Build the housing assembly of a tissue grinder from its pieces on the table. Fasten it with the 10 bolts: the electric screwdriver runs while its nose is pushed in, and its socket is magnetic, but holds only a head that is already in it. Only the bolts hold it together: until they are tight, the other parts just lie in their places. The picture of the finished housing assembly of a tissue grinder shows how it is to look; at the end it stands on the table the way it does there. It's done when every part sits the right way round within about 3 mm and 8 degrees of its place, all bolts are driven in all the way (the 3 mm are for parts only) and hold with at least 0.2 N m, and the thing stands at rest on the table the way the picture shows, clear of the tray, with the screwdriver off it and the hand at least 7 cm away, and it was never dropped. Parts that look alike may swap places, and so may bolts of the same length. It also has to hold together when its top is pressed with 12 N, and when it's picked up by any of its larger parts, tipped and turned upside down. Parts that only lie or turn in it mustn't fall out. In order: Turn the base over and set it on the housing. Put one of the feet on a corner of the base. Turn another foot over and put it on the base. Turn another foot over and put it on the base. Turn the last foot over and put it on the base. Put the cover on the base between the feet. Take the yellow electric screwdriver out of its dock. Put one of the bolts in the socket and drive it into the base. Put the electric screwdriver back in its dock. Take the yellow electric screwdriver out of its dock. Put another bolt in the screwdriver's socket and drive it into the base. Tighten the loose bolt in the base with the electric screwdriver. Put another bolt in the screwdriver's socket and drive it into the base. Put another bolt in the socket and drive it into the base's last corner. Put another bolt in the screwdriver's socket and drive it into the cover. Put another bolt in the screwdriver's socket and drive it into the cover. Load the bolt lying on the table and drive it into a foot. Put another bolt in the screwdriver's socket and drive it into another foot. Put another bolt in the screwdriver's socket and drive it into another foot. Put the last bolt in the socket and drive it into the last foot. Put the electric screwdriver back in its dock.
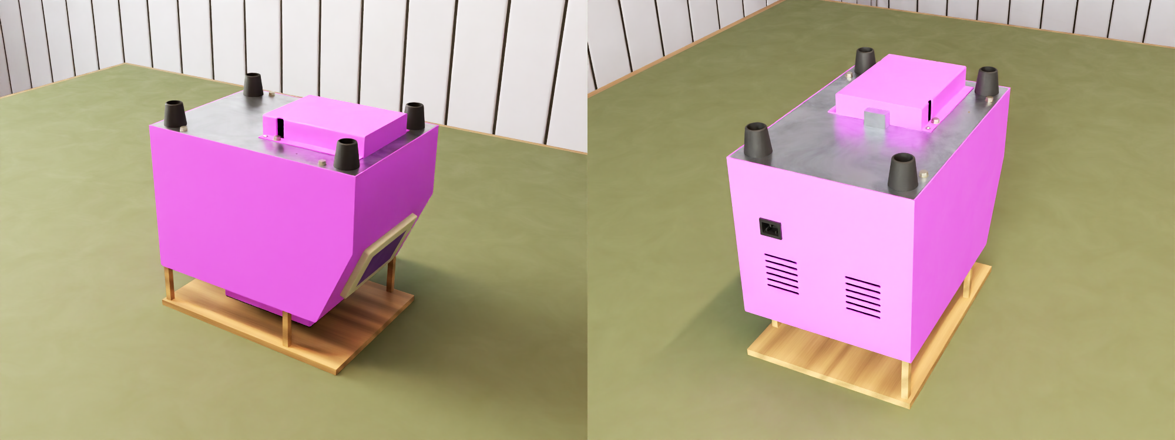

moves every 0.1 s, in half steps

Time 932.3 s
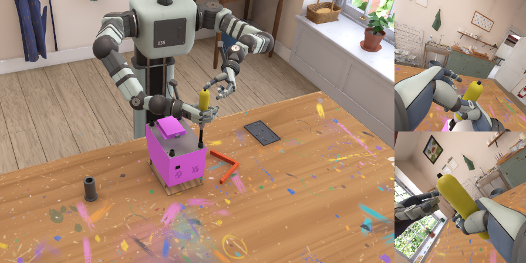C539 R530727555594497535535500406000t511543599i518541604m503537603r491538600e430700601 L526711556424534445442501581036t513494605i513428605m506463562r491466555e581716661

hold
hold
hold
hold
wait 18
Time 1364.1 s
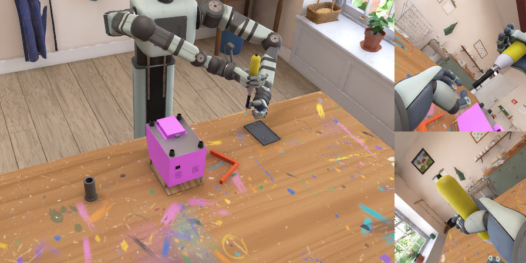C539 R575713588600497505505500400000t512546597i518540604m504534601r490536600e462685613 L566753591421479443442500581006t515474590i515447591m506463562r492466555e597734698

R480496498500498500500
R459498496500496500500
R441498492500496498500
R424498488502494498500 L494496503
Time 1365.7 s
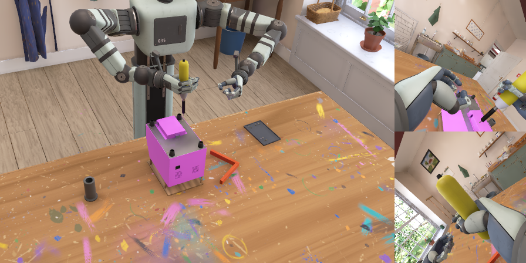C539 R510714577596491525525501403000t512546597i518540604m504534601r490536600e408681609 L534728584413510452452500588006t515474590i515447591m506463562r492466555e599715690

R410498486500490498500 L426440488510510481500
R410498486500492498500 L426440488508508481500
R412500485500492498500 L426442486508508481500
R420500486500492500500 L428442488508508481500
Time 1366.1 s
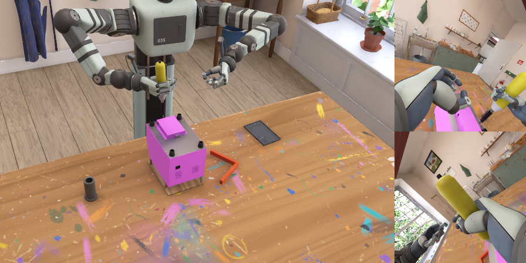C539 R491714574594488531531501405000t512546597i518539604m504534601r490536600e394684614 L518716581412525460458501591006t515474590i515447591m506463562r492466555e594703679

R430504489500492500500 L428442490508508483500
R447508494500494500500 L433446491508506483500
R466512498 L443452492506506485500
R484510502498498500500 L457464495505506489500
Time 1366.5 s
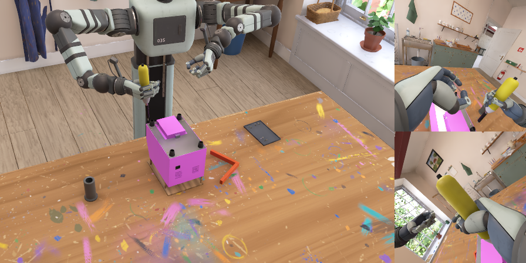C539 R478716571593488534535501406000t512546597i518539604m504534601r490536600e387687618 L503705578414538466463500593006t515474590i515447591m506463562r492466555e584689669

R496508502 L474476499503504492500
R502502504 L488488503
L498494504
hold
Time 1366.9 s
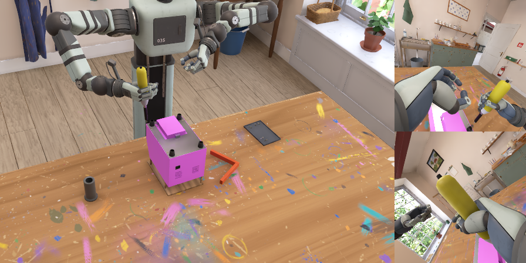C539 R477718571593488535535500406000t512546597i518539604m504534601r490536600e387688617 L499702578415542468465500594006t515474590i515447591m506463562r492466555e580685667

hold
hold
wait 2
R502498504
hold
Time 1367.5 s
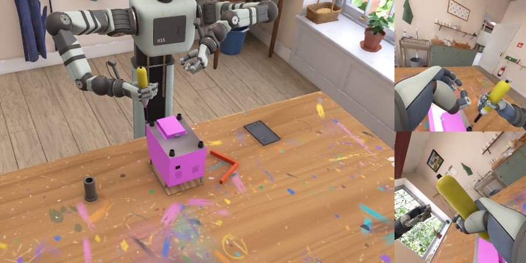C539 R478718571593488535535500406000t512546597i518539604m504534601r490536600e387688617 L499702578415542468465500594006t515474590i515447591m506463562r492466555e580685667

Lt500502503i499497504
Lt500511511i498487512
Lt499525514i498474513
Lt500528510i499470507
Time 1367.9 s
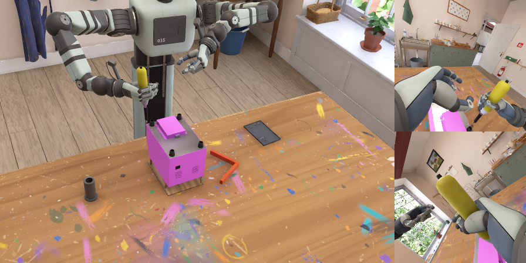C539 R478718571593488535535500406000t512546597i518539604m504534601r490536600e387688617 L499702578415542468465500594025t514485601i513432604m506463562r492466555e580685667

Lt499524503i500481501
Lt499513499i501491498
Lt499507498
Lt499503499
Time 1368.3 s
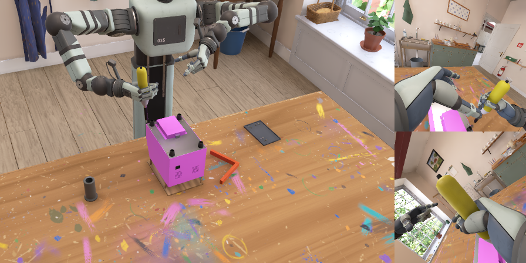C539 R478718571593488535535500406000t512546597i518539604m504534601r490536600e387688617 L499702578415542468465500594058t513510604i513414605m506463562r492466555e580685667

Li500497499
hold
hold
hold
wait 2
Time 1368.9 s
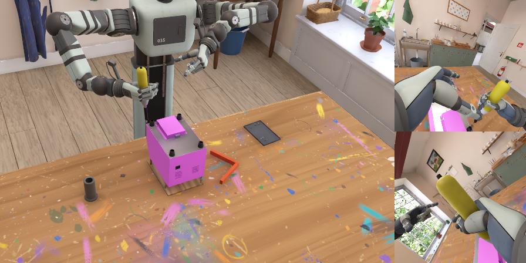C539 R478718571593488535535500406000t512546597i518539604m504534601r490536600e387688617 L499702578415542468465500594061t513511603i513412604m506463562r492466555e580685667

hold
hold
hold
hold
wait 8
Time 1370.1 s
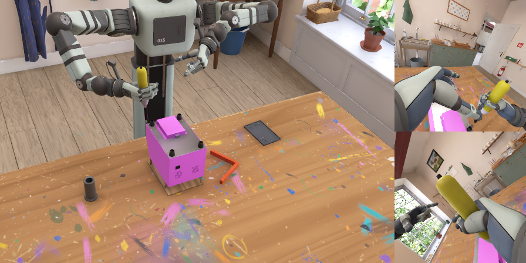C539 R478718571593488535535500406000t512546597i518539604m504534601r490536600e387688617 L499702578415542468465500594061t513511603i513412604m506463562r492466555e580685667

hold
hold
hold
hold
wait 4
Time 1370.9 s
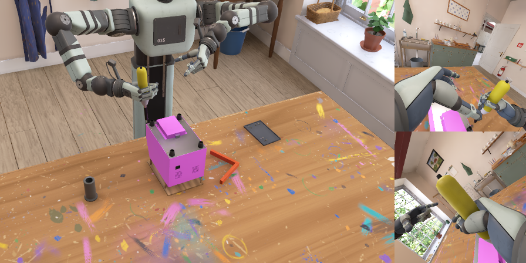C539 R478718571593488535535500406000t512546597i518539604m504534601r490536600e387688617 L499702578415542468465500594061t513511603i513412604m506463562r492466555e580685667

hold
hold
hold
hold
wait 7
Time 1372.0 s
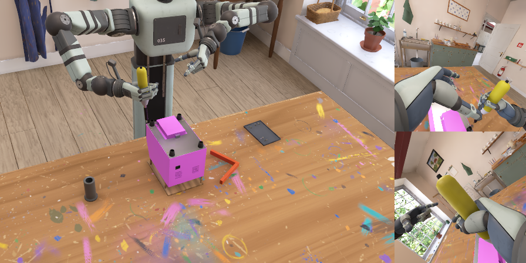C539 R478718571593488535535500406000t512546597i518539604m504534601r490536600e387688617 L499702578415542468465500594061t513511603i513412604m506463562r492466555e580685667

hold
hold
hold
hold
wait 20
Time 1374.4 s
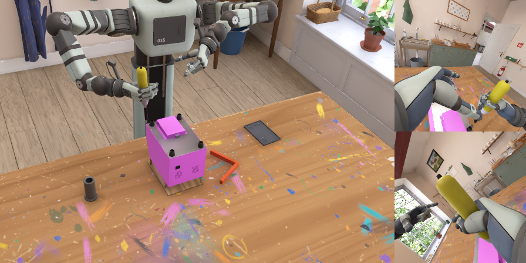C539 R478718571593488535535500406000t512546597i518539604m504534601r490536600e387688617 L499702578415542468465500594061t513511603i513412604m506463562r492466555e580685667

hold
hold
hold
hold
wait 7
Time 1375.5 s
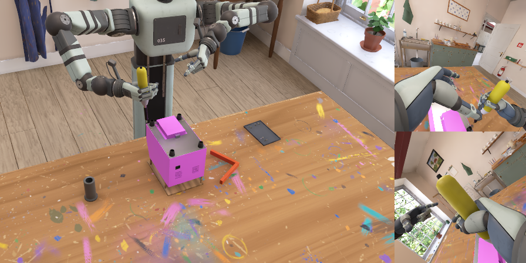C539 R478718571593488535535500406000t512546597i518539604m504534601r490536600e387688617 L499702578415542468465500594061t513511603i513412604m506463562r492466555e580685667

hold
hold
hold
hold
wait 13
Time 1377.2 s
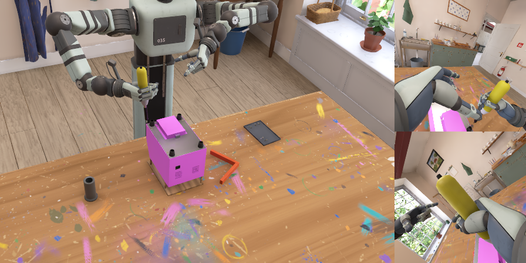C539 R478718571593488535535500406000t512546597i518539604m504534601r490536600e387688617 L499702578415542468465500594061t513511603i513412604m506463562r492466555e580685667

hold
hold
hold
hold
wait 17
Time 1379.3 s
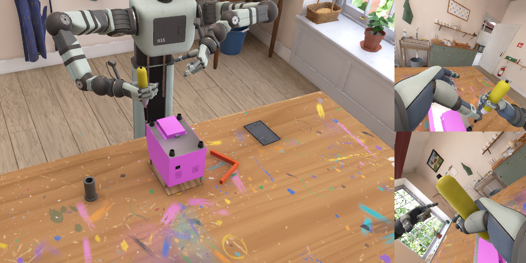C539 R478718571593488535535500406000t512546597i518539604m504534601r490536600e387688617 L499702578415542468465500594061t513511603i513412604m506463562r492466555e580685667

R505496506
R511496505
R519498508
R525498509
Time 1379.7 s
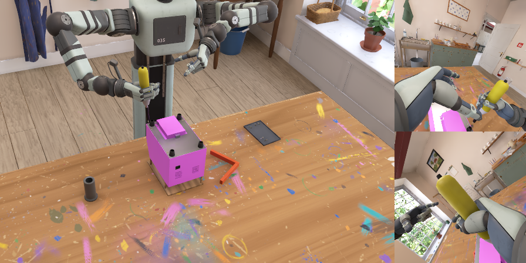C539 R480718572593488535535500406000t512546597i518539604m504534601r490536600e388688616 L499702578415542468465500594061t513511603i513412604m506463562r492466555e580685667

R529498511
R531498511
R527502509
R517512506
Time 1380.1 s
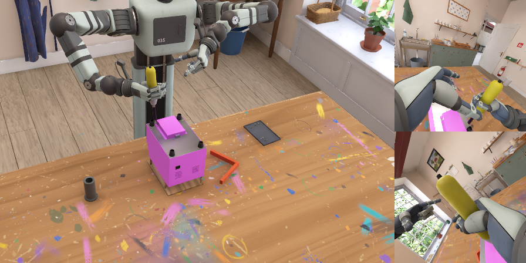C539 R485718573593488535535500406000t512546597i518539604m504534601r490536600e392688614 L499702578415542468465500594061t513511603i513412604m506463562r492466555e580685667

R509516505
R502514504
R500510504
R500506504
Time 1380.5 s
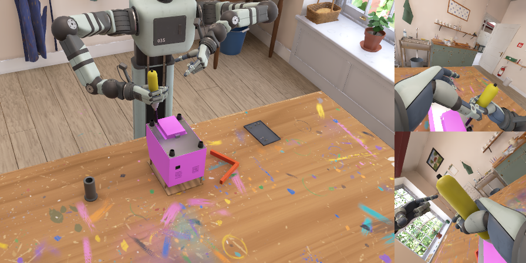C539 R487722573593488535535500406000t512546597i518539604m504534601r490536600e393690612 L499702578415542468465500594061t513511603i513412604m506463562r492466555e580685667

R502502504
R502500504
hold
hold
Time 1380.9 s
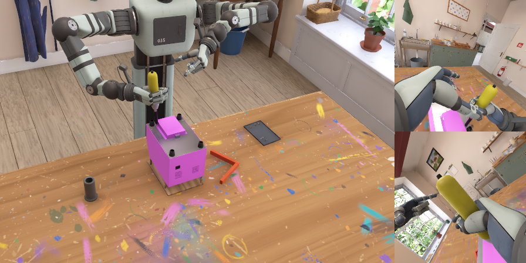C539 R487723573593488535535500406000t512546597i518539604m504534601r490536600e393690612 L499702578415542468465500594061t513511603i513412604m506463562r492466555e580685667

R500498504
hold
hold
hold
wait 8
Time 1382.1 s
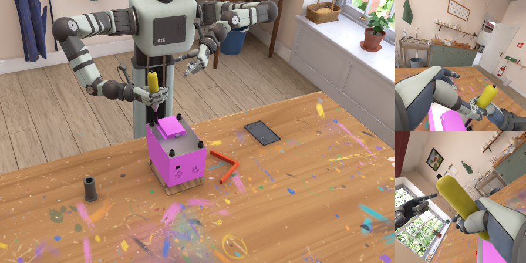C539 R487723573593488535535500406000t512546597i518539604m504534601r490536600e393690612 L499702578415542468465500594061t513511603i513412604m506463562r492466555e580685667

hold
hold
hold
hold
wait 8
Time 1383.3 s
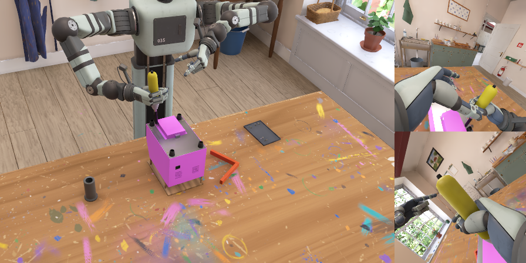C539 R487723573593488535535500406000t512546597i518539604m504534601r490536600e393690612 L499702578415542468465500594061t513511603i513412604m506463562r492466555e580685667

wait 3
R502498504
hold
R502498504
R502500504
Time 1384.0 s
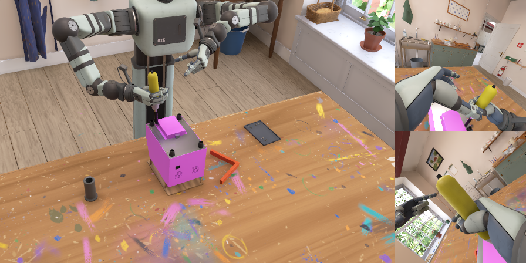C539 R487723573593488535535500406000t512546597i518539604m504534601r490536600e394691612 L499702578415542468465500594061t513511603i513412604m506463562r492466555e580685667

R500502504
R500502504
R500500504
hold
R502500504
hold
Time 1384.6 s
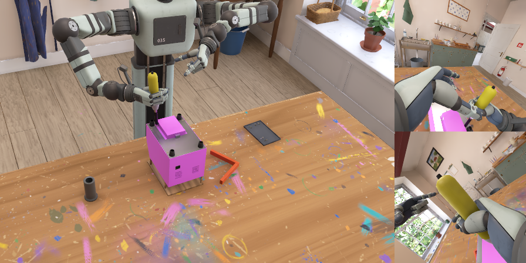C539 R487724574593488535535500406000t512546597i518539604m504534601r490536600e394691612 L499702578415542468465500594061t513511603i513412604m506463562r492466555e580685667

hold
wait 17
R500498504
R500496504
R500494502
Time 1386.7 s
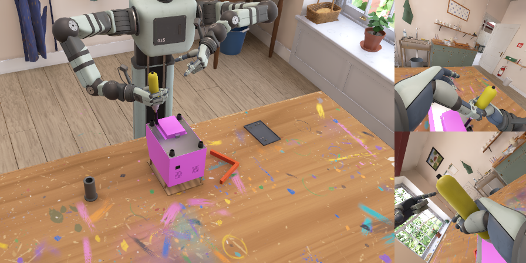C539 R487724574593488535535500406000t512546597i518539604m504534601r490536600e394691612 L499702578415542468465500594061t513511603i513412604m506463562r492466555e580685667

hold
hold
hold
hold
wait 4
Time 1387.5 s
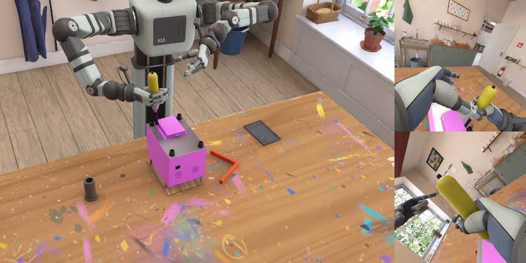C539 R487724573593488535535500406000t512546597i518539604m504534601r490536600e394691612 L499702578415542468465500594061t513511603i513412604m506463562r492466555e580685667

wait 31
R501498506
R499500506
hold
hold
R502500502
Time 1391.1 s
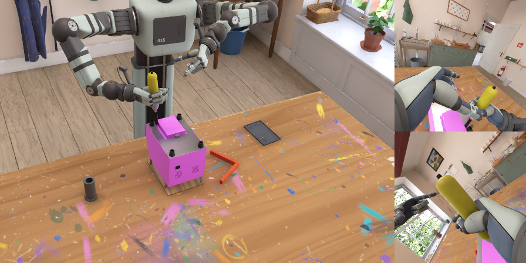C539 R486724574593488535535500406000t512546597i518539604m504534601r490536600e393691612 L499702578415542468465500594061t513511603i513412604m506463562r492466555e580685667

R504500500
R504498500
hold
hold
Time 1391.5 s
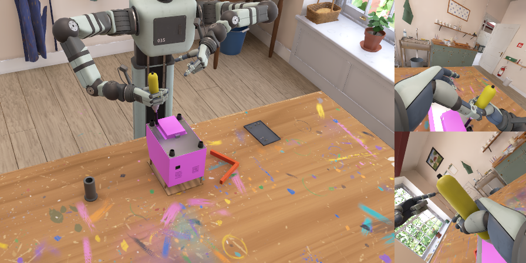C539 R487724573593488535535501406000t512546597i518539604m504534601r490536600e394691612 L499702578415542468465500594061t513511603i513412604m506463562r492466555e580685667

R500498504
R501496506
R501496508
R501496508
R499498508
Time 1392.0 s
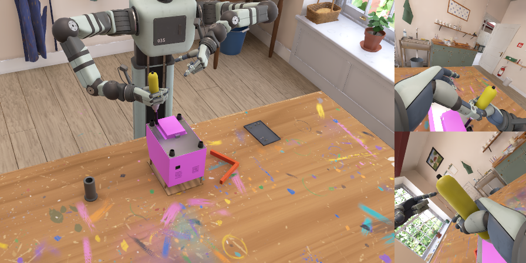C539 R487724574593488535535500406000t512546597i518539604m504534601r490536600e394691612 L499702578415542468465500594061t513511603i513412604m506463562r492466555e580685667

R500498504
hold
R504498500
R504498500
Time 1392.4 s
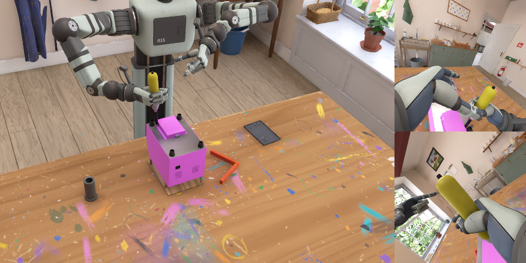C539 R487724574593488535535500406000t512546597i518539604m504534601r490536600e394691612 L499702578415542468465500594061t513511603i513412604m506463562r492466555e580685667

R504498500
hold
hold
R500496504
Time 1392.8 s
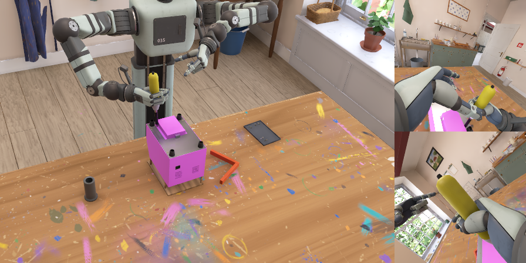C539 R487724573593488535535501406000t512546597i518539604m504534601r490536600e394691611 L499702578415542468465500594061t513511603i513412604m506463562r492466555e580685667

R501496506
R501496508
R499496508
R499496508
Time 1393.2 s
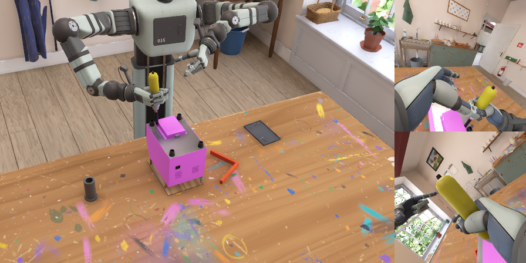C539 R487724574593488535535500406000t512546597i518539604m504534601r490536600e394691612 L499702578415542468465500594061t513511603i513412604m506463562r492466555e580685667

R501498506
R502498502
R504500500
R504500500
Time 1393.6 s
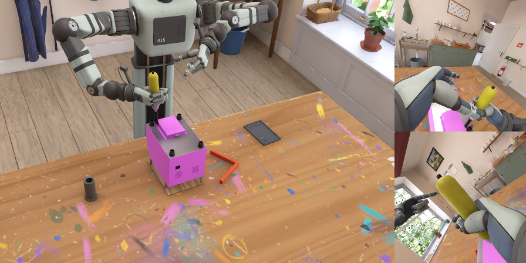C539 R487724574593488535535500406000t512546597i518539604m504534601r490536600e394691612 L499702578415542468465500594061t513511603i513412604m506463562r492466555e580685667

R504498500
R502498500
R500498502
R496496504
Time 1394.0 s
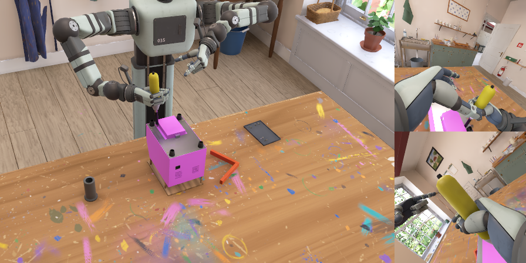C539 R487724573593488535535501406000t512546597i518539604m504534601r490536600e394691611 L499702578415542468465500594061t513511603i513412604m506463562r492466555e580685667

hold
hold
hold
hold
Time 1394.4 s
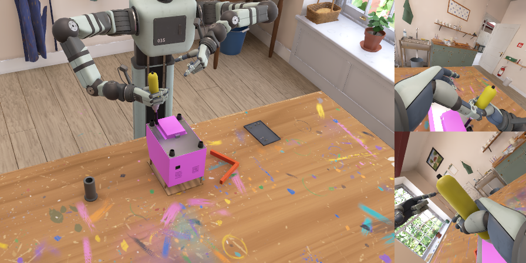C539 R487724573593488535535500406000t512546597i518539604m504534601r490536600e394691612 L499702578415542468465500594061t513511603i513412604m506463562r492466555e580685667

Re498508500
hold
hold
hold
hold
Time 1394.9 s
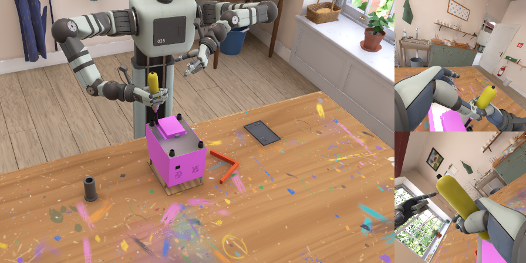C539 R487724573593488535535500406000t512546597i518539604m504534601r490536600e393692612 L499702578415542468465500594061t513511603i513412604m506463562r492466555e580685667

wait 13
R500498504
hold
R500500504
hold
R502502504
hold
hold
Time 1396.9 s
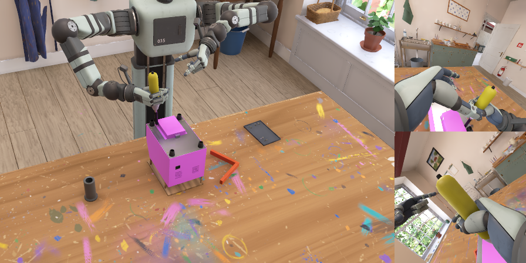C539 R487724574593488535535500406000t512546597i518539604m504534601r490536600e393692612 L499702578415542468465500594061t513511603i513412604m506463562r492466555e580685667

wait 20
R500498502
hold
R500496504
R500494504
hold
hold
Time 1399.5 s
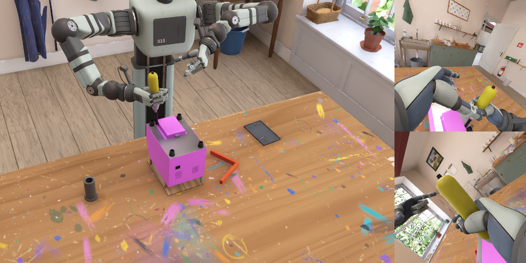C539 R487724573593488535535501406000t512546597i518539604m504534601r490536600e393691612 L499702578415542468465500594061t513511603i513412604m506463562r492466555e580685667

hold
hold
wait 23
R503498506
R503500506
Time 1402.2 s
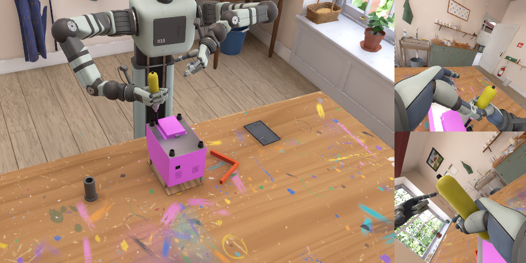C539 R487724574593488535535500406000t512546597i518539604m504534601r490536600e393692612 L499702578415542468465500594061t513511603i513412604m506463562r492466555e580685667

hold
R502500504
R502500502
R502498500
R502498498
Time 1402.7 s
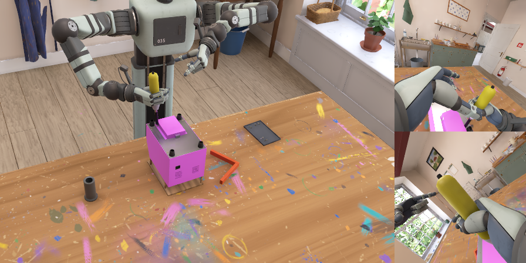C539 R487724574593488535535500406000t512546597i518539604m504534601r490536600e393692612 L499702578415542468465500594061t513511603i513412604m506463562r492466555e580685667

hold
hold
hold
R499496508
